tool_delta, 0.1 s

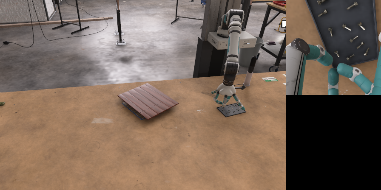R 499 832 1129, 3 100 1, -79 3 -61, 14, tips 0 -15 131, 111 -36 131, 8 12 132, -9 12 132, -111 -36 131. Base. Camera 864, 0 56 83, 100 0 0

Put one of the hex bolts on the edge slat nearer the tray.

R500500501500500500503t500499501i502500498m501501501r499501501l498500498 B500500500
